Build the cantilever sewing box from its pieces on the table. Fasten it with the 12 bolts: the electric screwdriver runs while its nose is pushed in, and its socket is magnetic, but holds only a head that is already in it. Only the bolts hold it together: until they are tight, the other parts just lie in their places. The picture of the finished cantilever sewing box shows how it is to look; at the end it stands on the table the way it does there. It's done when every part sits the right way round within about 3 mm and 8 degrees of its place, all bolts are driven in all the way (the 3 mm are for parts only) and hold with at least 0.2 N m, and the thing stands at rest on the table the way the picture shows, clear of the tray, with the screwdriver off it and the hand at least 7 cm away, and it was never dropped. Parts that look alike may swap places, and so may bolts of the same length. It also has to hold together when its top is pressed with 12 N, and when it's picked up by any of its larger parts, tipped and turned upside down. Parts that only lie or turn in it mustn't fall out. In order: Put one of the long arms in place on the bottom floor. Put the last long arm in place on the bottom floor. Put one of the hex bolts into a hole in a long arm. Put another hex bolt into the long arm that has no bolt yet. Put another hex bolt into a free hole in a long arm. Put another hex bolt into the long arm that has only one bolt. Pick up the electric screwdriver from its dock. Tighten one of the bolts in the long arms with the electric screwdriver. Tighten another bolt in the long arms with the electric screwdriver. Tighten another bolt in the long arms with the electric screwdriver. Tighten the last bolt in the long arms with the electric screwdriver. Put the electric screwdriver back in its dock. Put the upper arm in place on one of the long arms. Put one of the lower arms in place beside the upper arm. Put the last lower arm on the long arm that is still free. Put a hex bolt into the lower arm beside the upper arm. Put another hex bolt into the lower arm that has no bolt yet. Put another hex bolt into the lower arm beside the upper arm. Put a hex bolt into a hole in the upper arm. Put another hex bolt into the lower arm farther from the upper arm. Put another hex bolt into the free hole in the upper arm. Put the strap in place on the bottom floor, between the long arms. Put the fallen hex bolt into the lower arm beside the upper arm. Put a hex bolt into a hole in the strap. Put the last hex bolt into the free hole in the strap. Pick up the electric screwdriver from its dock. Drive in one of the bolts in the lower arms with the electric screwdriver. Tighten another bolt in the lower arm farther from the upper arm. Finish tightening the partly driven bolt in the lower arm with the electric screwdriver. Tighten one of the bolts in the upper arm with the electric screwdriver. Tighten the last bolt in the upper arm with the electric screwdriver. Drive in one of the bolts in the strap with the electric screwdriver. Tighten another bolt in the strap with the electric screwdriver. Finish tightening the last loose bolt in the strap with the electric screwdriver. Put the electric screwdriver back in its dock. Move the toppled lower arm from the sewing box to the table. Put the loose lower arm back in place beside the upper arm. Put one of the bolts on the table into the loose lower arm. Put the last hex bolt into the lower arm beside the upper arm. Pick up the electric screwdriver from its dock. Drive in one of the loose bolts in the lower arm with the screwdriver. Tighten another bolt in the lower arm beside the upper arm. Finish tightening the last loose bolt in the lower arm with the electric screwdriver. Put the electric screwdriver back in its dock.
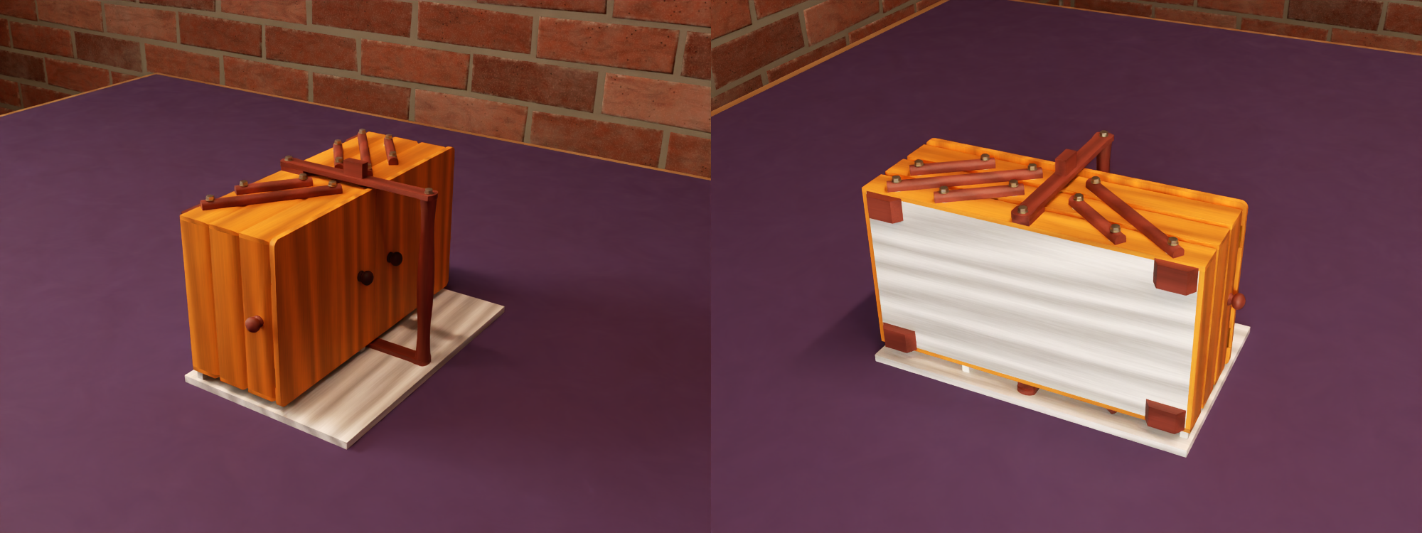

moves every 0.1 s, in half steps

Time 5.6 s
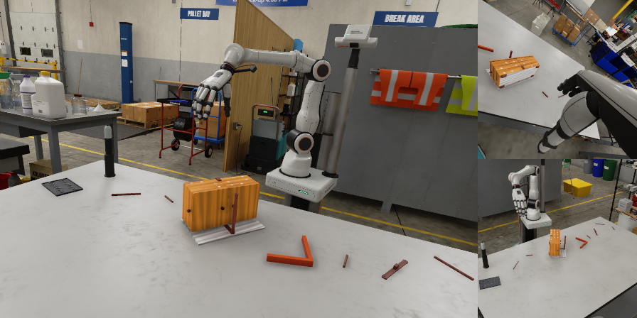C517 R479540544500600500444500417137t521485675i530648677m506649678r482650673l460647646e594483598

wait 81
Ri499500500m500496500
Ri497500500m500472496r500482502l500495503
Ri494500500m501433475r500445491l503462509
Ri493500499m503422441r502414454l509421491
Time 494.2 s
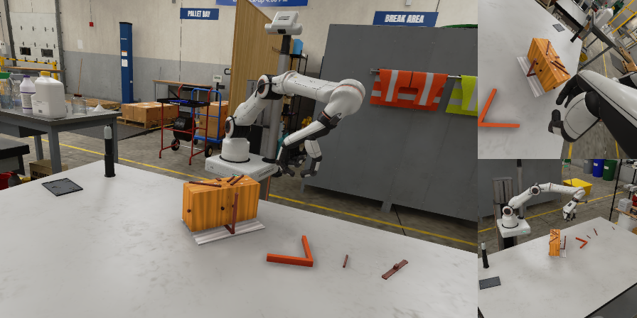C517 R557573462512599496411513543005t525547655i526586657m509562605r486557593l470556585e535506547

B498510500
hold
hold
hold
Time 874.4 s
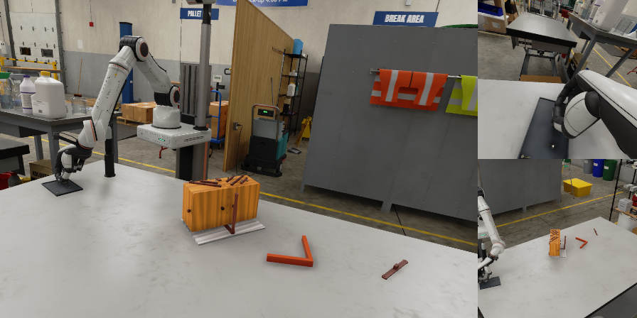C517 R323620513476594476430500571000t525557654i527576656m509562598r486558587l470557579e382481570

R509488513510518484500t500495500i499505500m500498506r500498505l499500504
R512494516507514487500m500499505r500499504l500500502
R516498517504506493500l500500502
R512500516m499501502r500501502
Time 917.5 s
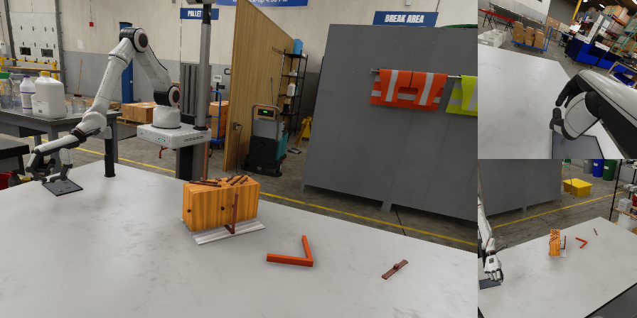C517 R337606476502594465426478437000t524553654i526581656m509562606r486557594l470555585e379471579

R499492498502464509500
R496494501502464509500
R495496505502464507500
R494500509503466505500
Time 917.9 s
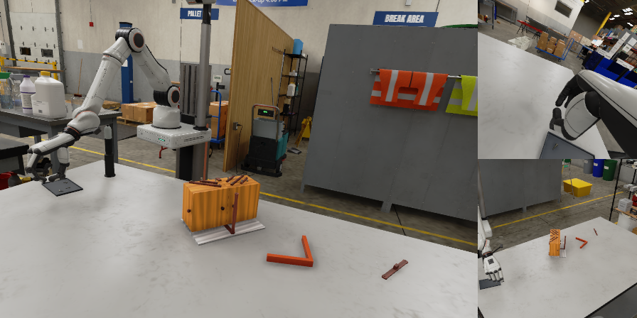C517 R336606476504595468448475418000t524553654i526581656m509562606r486557594l470555585e374471581

R493502513503466503500
R492504514504468501500
R490504514504468499500
R493506513503468497500
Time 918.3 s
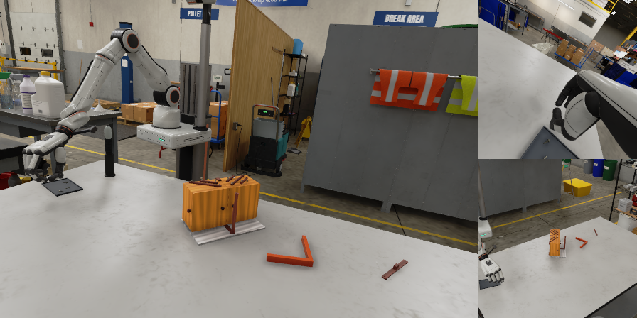C517 R335607479510596474470477407000t524553654i526581656m509562606r486557594l470555585e368473583

R494508515503468495500
R498510516505466495500
R498512516508466494500
R500516516510466492500
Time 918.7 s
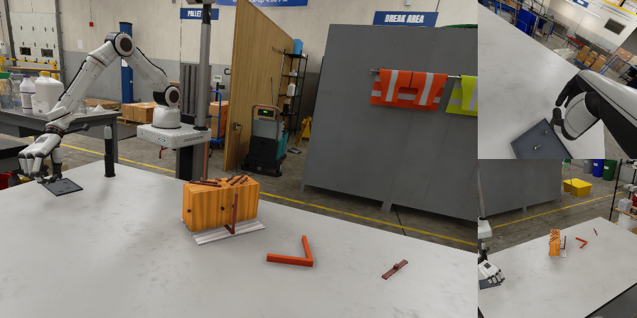C517 R335610482518597482493483402000t524553654i526581656m509562606r486557594l470555585e361477583

R497518518512466493500
R495518519514464493500
R491518520516464496500
R490520522515466498500
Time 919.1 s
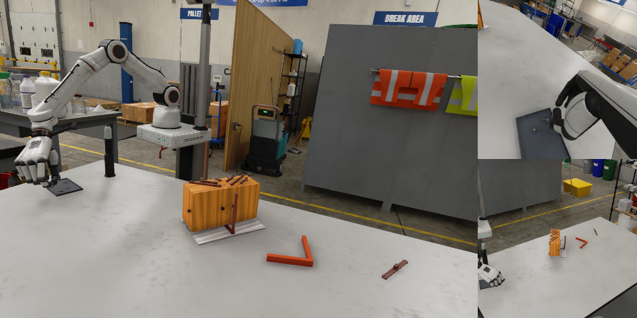C517 R334614486524597499520493402000t524553654i526581656m509562606r486557594l470555585e355485580

R489522520514468502500
R486520515512468503500
R489516510508474502500
R494508507504488501500
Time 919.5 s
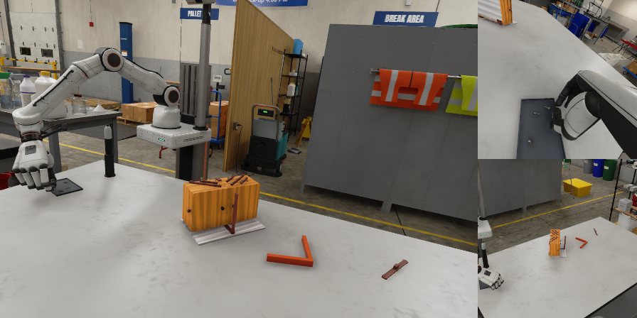C517 R332619490522597511540501408000t524553654i526581656m509562606r486557594l470555585e351494576

hold
hold
hold
hold
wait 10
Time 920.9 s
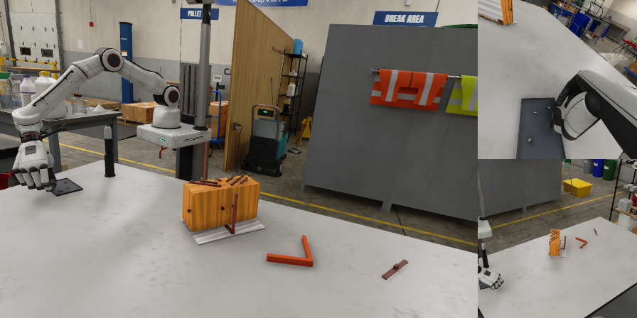C517 R332619490522597511540501408000t524553654i526581656m509562606r486557594l470555585e351495576

R507500506496502499500
R518502511490506497500
R521506514487506495500
R517510513487506495500
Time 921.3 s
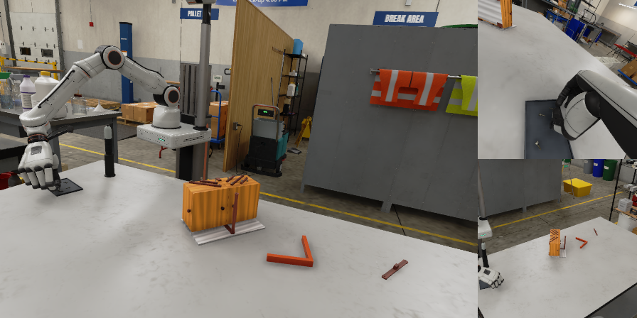C517 R335620491524597503537494407000t524553654i526581656m509562606r486557594l470555585e351492578

R510514509493504496500
R505510505
R501506502
hold
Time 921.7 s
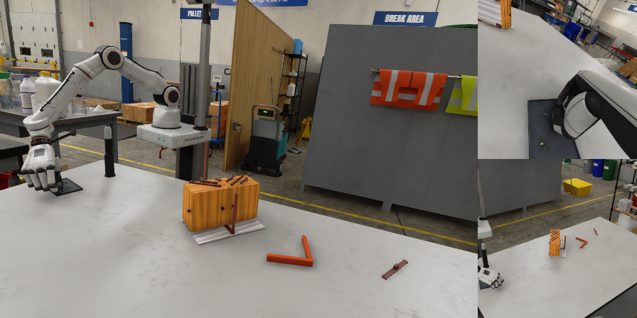C517 R336622492525597501535492407000t524553654i526581656m509562606r486557594l470555585e351492578

hold
hold
hold
Rt500499501
hold
R499500502
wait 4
Rt499498501
hold
Rt500504500i501495500
hold
hold
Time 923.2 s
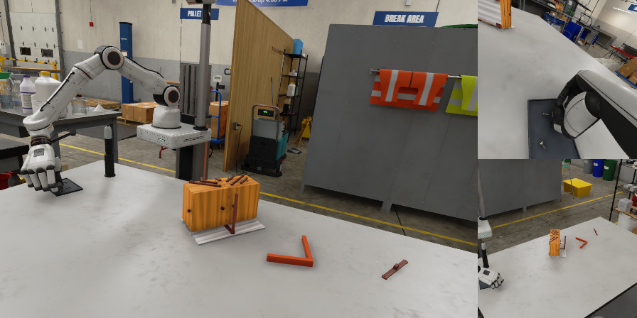C517 R336622492525597501535492407000t525556654i526578657m509562606r486557594l470555585e350493578

Rt500499500i500499500
Rt500500499i500499499m500500498r499500498l500500498
Rm500500497r499500497
R501498502m500500496r500500496l500501497
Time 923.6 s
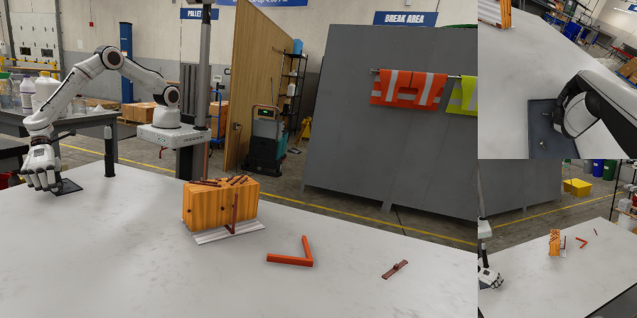C517 R336622492525597501535492407000t525555654i527577656m509562604r486557592l470556583e350493578

R501492502
R501488502m500500498
R500486500l500500499
R500486500
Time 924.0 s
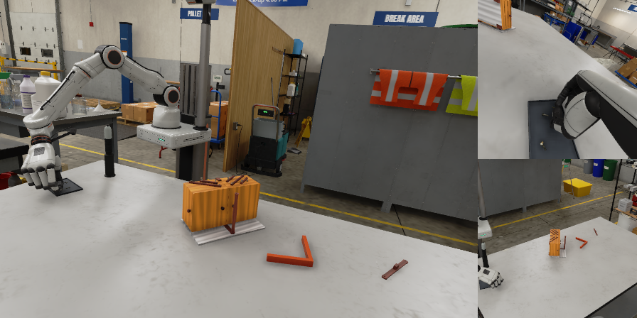C517 R336621492525597501535492407000t525555654i527577656m509562601r486557590l470556581e351491578

R500486500
R499488502
hold
hold
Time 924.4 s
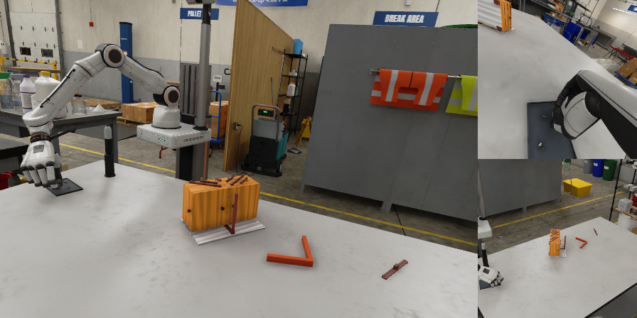C517 R336619492525597501535492407000t525555654i527577656m509562601r486557590l470556581e351490579

hold
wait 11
R504496501
R513488499498496501500
R524478494498492501500
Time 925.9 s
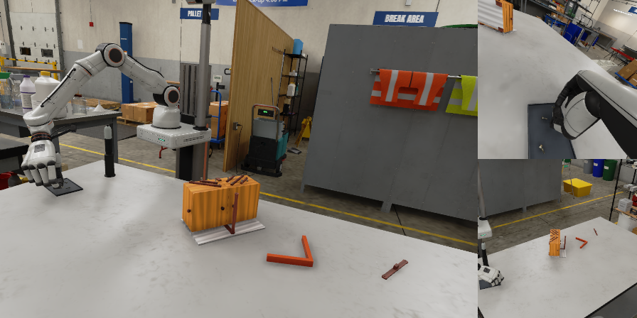C517 R338617491525597500537491408000t525555654i527577656m509562601r486557590l470556581e352490579

R539474492498486501500
R554474489497480503500
R568474486497476503500
R577470483495472503500
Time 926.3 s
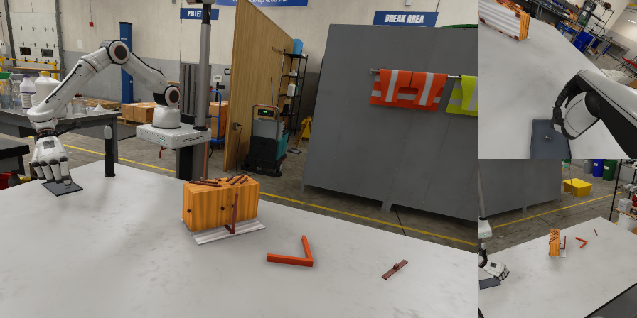C517 R348612489523597502549490413000t525555654i527577656m509562601r486557590l470556581e357486577

R587470483493468502500
R595470485493466502500
R598470488491466502500
R598472490491466502500
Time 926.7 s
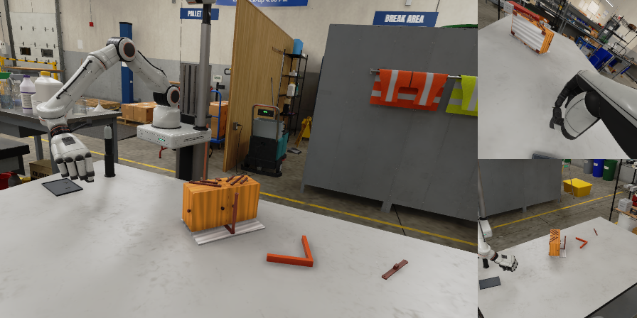C517 R368606485519598502570488429000t525555654i527577656m509562601r486557590l470556581e367482575

R595474493491466502500
R597474494489468501500
R597472494488468499500
R597468494488468499500
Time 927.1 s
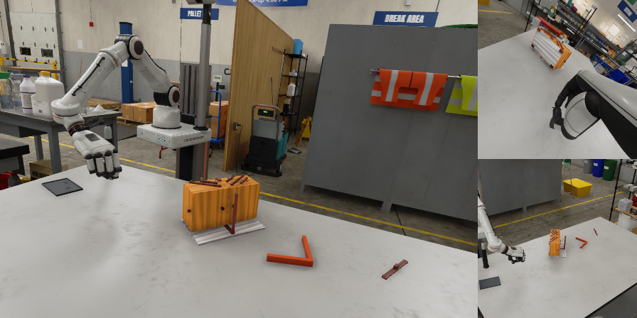C517 R390601483516599498585485450000t525555654i527577656m509562601r486557590l470556581e376479573

R597470492487468501500
R599472493487468501500
R597470494485468500500
R594470495485470500500
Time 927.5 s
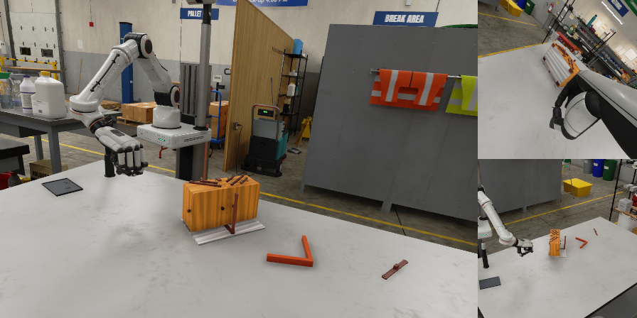C517 R414594481515598491596483477000t525555654i527577656m509562601r486557590l470556581e386477572

R594474495484470500500
R597476494484470500500
R595474493484472500500
R593474493483472502500
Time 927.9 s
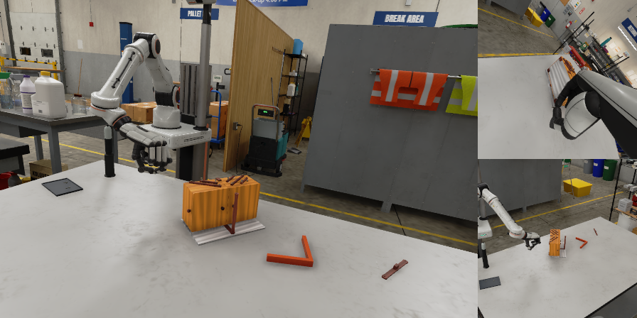C517 R435589479516597483599484501000t525555654i527577656m509562601r486557590l470556581e396476571

R595472493483472502500
R597470494483474502500
R598470496481474501500
R598472496481474501500
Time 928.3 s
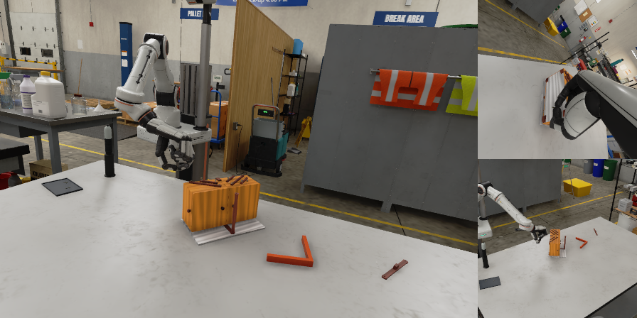C517 R454583477518595475597487521000t525555654i527577656m509562601r486557590l470556581e405476571

R596476498481474501500
R593478499481476501500
R588478502483478502500
R580482504484480500500
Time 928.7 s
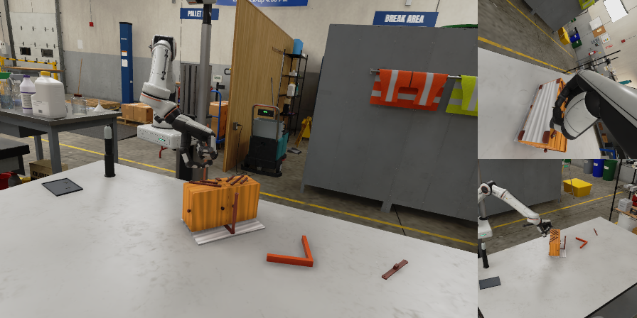C517 R477578475522591465591495542000t525555654i527577656m509562601r486557590l470556581e414477571

R569486503485482500500
R559492505487486501500
R545498503490490499500
R532506504494492500500
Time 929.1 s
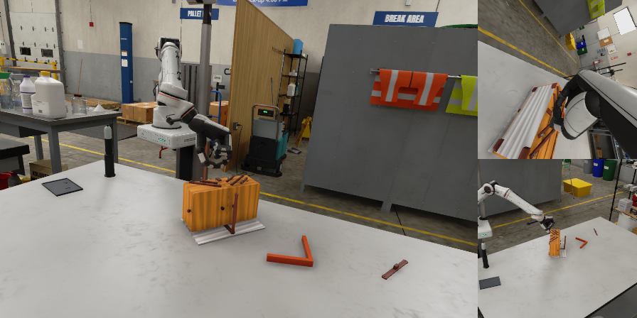C517 R490577476524588460586500551000t525555654i527577656m509562601r486557590l470556581e420478572

R516512502
R506514502
R499508502499500498500
hold
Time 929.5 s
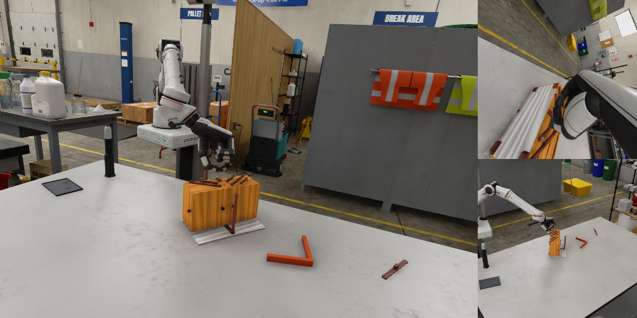C517 R491580475525588459585500552000t525555654i527577656m509562601r486557590l470556581e421480571

hold
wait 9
R501498502
R509498506
R520500509
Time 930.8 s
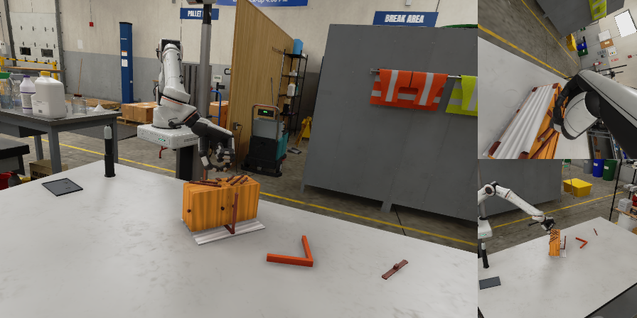C517 R491580476525588459585500552000t525555654i527577656m509562601r486557590l470556581e422480571

R526500511
R524500510
R522498510
R524500510
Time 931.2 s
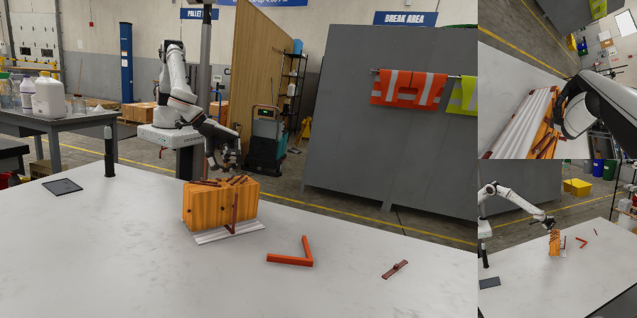C517 R497581478525588459585500552000t525555654i527577656m509562601r486557590l470556581e424480571

R526502511
R524502510
R520502509
R514504508
